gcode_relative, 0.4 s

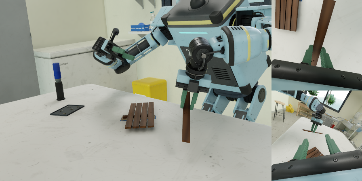R 508 -74 261, 4 99 -13, 81 4 58, 50. L 528 277 106, 0 -34 -94, -68 69 -25, 23. Base. Camera 1343 1047 453, -59 -77 -24, -78 63 -8

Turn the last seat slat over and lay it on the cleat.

T1 G91 G1 X6.8 Y23.1 Z-9.1 A6.6 B4.2 C2.1 S49.7
T2 G91 G1 X-10.6 Y-77.2 Z48.7 A-19.7 B2.8 C3.9 S0.0
